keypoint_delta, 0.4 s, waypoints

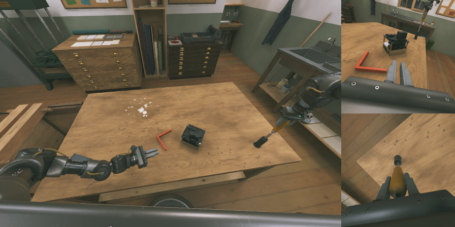R 653 543 395, 0 100 1, -97 0 24, 34. L -88 673 286, 87 26 43, 44 1 -90, 11. Base. Camera 807, 0 75 66, 100 0 0

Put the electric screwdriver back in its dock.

R501563499466500509533500493 L501500500499500500499500500 B500500500
